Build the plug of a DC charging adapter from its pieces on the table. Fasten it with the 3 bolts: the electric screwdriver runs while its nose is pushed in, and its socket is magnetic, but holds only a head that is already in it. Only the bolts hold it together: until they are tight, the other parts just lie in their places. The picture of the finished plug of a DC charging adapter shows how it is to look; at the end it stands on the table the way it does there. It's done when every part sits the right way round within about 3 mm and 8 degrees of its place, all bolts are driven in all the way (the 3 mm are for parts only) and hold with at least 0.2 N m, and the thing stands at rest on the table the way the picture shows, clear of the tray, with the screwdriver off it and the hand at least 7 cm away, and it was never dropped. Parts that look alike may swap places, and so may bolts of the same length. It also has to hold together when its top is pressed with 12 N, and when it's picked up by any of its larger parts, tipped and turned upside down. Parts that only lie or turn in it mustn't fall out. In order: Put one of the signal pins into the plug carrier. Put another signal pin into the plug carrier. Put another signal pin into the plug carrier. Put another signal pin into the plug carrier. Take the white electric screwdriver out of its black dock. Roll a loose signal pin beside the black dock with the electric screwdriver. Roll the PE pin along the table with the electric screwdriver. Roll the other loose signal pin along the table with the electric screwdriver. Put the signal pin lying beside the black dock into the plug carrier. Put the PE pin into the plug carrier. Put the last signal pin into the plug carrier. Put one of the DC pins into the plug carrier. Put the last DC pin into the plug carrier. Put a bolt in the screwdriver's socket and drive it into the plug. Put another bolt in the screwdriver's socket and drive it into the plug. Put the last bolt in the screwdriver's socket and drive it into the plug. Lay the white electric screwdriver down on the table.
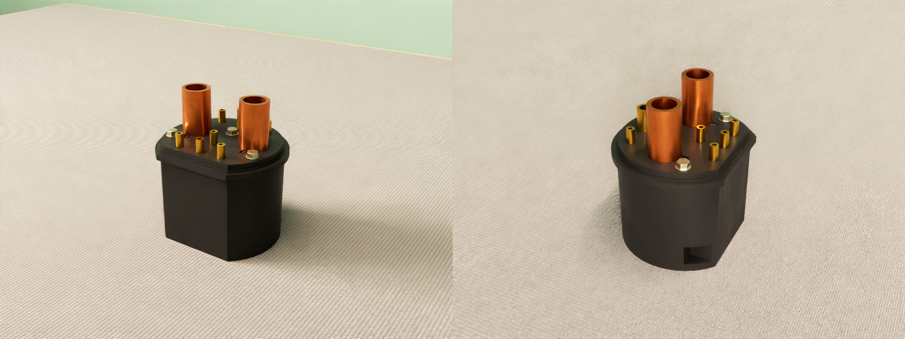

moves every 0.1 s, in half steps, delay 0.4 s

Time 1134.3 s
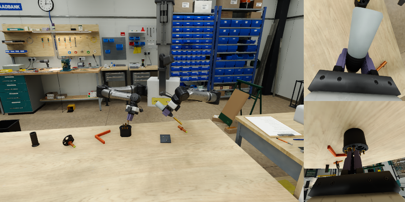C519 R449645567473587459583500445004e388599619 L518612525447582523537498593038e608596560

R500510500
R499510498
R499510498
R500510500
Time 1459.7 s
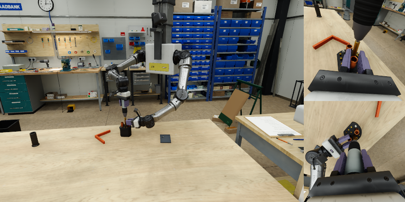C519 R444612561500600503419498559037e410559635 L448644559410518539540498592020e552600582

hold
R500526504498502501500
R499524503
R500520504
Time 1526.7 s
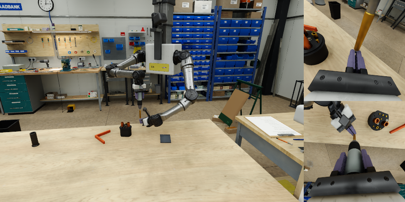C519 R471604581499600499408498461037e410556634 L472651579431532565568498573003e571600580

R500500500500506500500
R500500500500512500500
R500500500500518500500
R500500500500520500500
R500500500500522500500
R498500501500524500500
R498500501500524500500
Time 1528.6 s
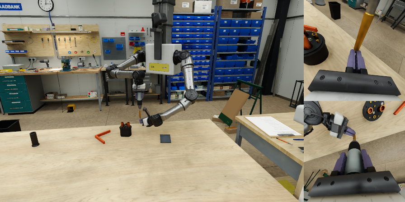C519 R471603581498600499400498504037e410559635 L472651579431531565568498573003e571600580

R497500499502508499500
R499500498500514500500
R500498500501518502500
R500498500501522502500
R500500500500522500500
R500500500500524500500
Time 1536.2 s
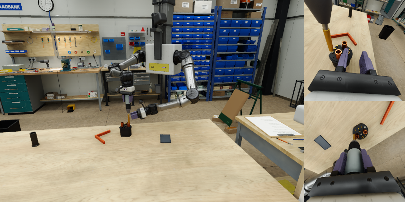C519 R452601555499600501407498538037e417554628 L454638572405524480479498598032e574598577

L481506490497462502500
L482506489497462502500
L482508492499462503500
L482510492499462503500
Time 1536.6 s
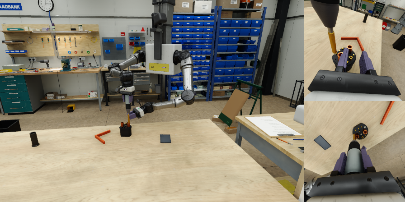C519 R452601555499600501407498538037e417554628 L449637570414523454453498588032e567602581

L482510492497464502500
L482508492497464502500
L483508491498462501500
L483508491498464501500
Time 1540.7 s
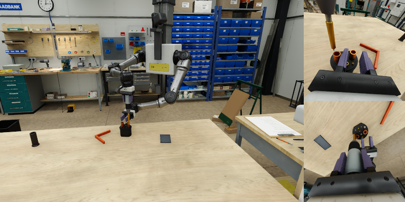C519 R452601555499600501407498538037e417554628 L440642565461518409408499539032e535611606

L493508474
L495506482
hold
L498500497
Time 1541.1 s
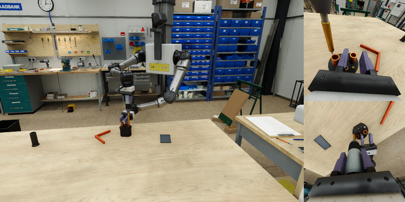C519 R452601555499600501407498538037e417554628 L438643561462518409408499539032e533609605

L500500500500500500468
hold
L500500500
hold
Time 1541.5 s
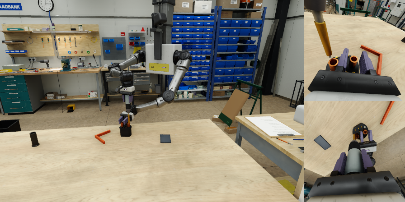C519 R452601555499600501407498538037e417554628 L437644558461518409408499539032e531608604

hold
hold
hold
hold
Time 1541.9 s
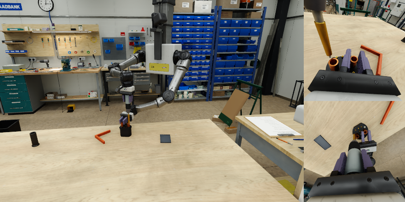C519 R452601555499600501407498538037e417554628 L437644558462518409408499539020e531608604

hold
hold
hold
hold
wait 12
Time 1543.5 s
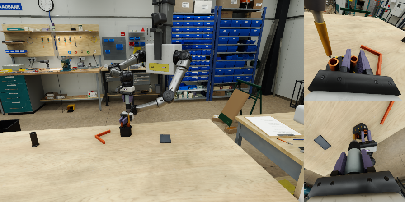C519 R452601555499600501407498538037e417554628 L437644558462518409408499539020e531608604

hold
hold
hold
hold
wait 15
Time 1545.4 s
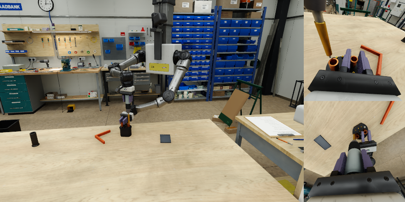C519 R452601555499600501407498538037e417554628 L437644558462518409408499539020e531608604

hold
hold
hold
hold
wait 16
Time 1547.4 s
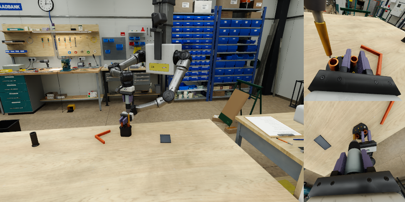C519 R452601555499600501407498538037e417554628 L437644558462518409408499539020e531608604

hold
hold
hold
hold
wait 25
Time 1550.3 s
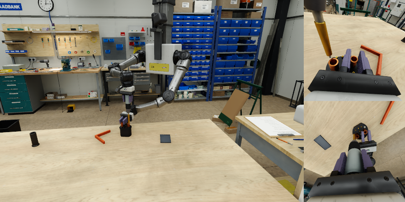C519 R452601555499600501407498538037e417554628 L437644558462518409408499539020e531608604

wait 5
R500502500
R500512500
R500518500
R500518500502500499500
R501516502
R501514502
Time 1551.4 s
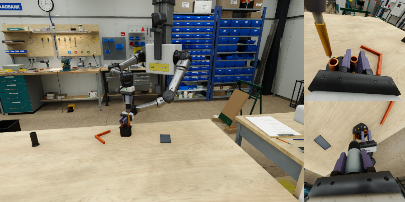C519 R452602555499600501407498538037e417554628 L437644558462518409408499539020e531608604

R500510500
hold
hold
hold
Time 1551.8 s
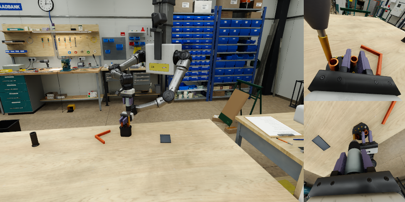C519 R452607555499600502407499538037e417556629 L437644558462518409408499539020e531608604

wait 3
R501496497
hold
hold
R502498499
hold
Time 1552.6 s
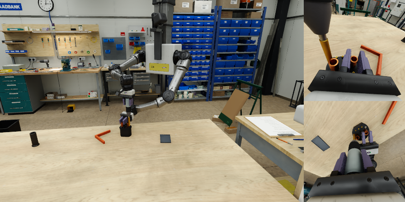C519 R452608555499600501407499538037e418557629 L437644558462518409408499539020e531608604

hold
hold
hold
hold
R499498498
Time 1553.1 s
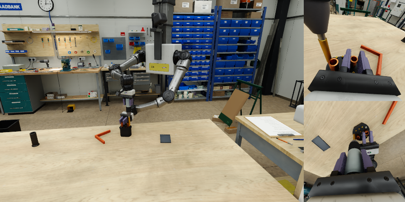C519 R453608555499600501407499538037e418557628 L437644558462518409408499539020e531608604

R499500498
R500502500
R500502500
R500500500
R500500500
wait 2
R502496499
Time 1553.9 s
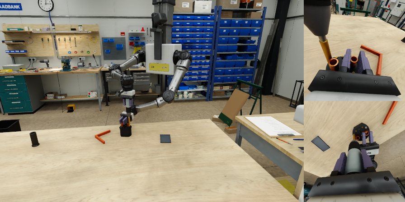C519 R453609555499600501407498538037e418557628 L437644558462518409408499539020e531608604

hold
hold
R500498500
R500502500
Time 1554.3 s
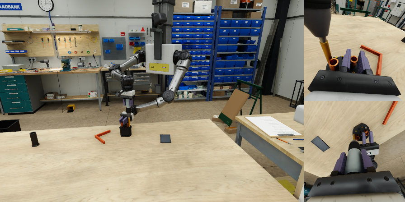C519 R453609555499600501407498538037e418558629 L437644558462518409408499539020e531608604

R500508500
R500512500
R500512500
R500514500
R500516500
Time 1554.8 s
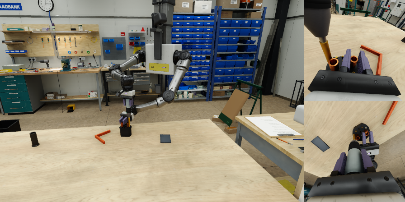C519 R453609555499600501407498538037e418558629 L437644558462518409408499539020e531608604

R501516502
R501518502
R501520502
hold
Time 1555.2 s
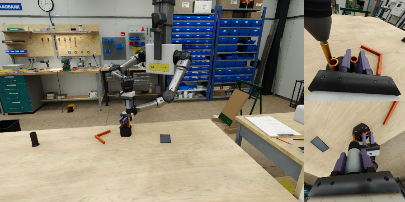C519 R453611555499600502407498538037e419559628 L437644558462518409408499539020e531608604

R499520503
hold
R500522504
hold
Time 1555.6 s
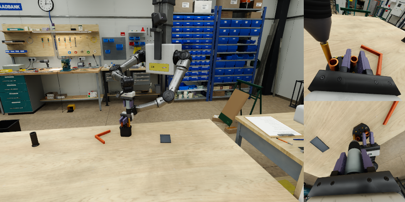C519 R453611555498600502407498538037e419559628 L437644558462518409408499539020e531608604

hold
hold
hold
hold
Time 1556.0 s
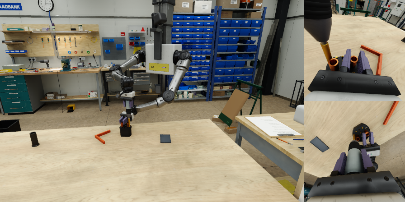C519 R453611555499600502407498538037e419559628 L437644558462518409408499539020e531608604

R499522503
hold
hold
hold
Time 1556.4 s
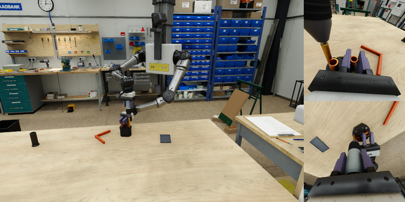C519 R453611555498600502407498537037e419559628 L437644558462518409408499539020e531608604

R502522503
hold
hold
R499522503
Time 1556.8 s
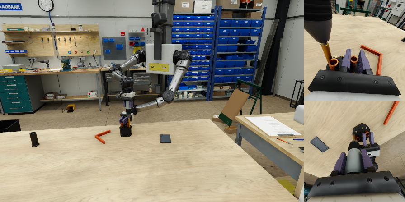C519 R453611555499600502407498538037e419559628 L437644558462518409408499539020e531608604

hold
hold
R502522503
hold
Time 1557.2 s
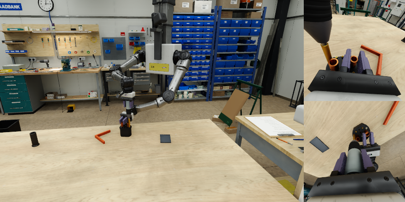C519 R453612555498600502407498538037e420559628 L437644558462518409408499539020e531608604

hold
hold
R499522503
hold
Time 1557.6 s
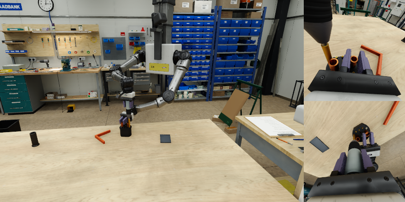C519 R453612555499600502407498538037e420559628 L437644558462518409408499539020e531608604

R500522504
R502524503
hold
hold
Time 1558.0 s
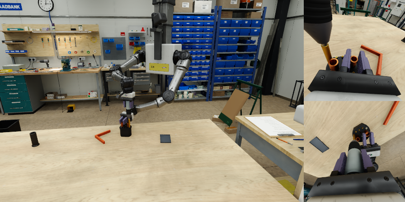C519 R453612555499600502407498538037e420559628 L437644558462518409408499539020e531608604

hold
hold
Re522576520
hold
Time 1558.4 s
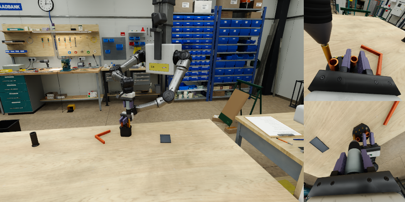C519 R453612555498600502407498537037e420559628 L437644558462518409408499539020e531608604

R500524504
R497522504
R499518503
R502510503
R500500504
